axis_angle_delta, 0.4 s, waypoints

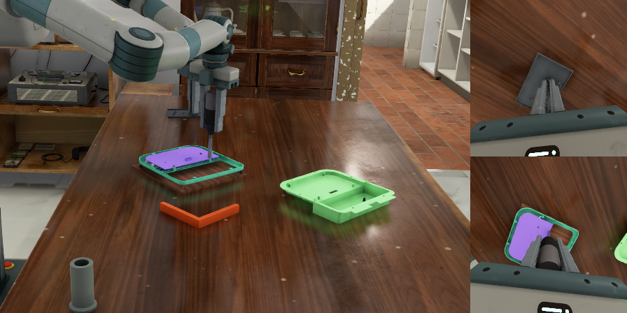R 597 -135 128, -2 6 -100, 81 -59 -5, 35. L 541 402 21, 0 -1 -100, 67 -74 0, 7. Base. Camera 568 -1876 654, 5 94 -33, 100 -4 4

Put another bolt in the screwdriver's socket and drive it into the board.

right position: 0.5 -3.5 -0.9; rotation: 0.99 0.14 -0.01 22.2; gripper: 2.5
left position: 0.1 0.0 -0.7; rotation: -0.07 0.12 -0.99 0.5; gripper: 0.8
base: 0.0 0.0 0.0
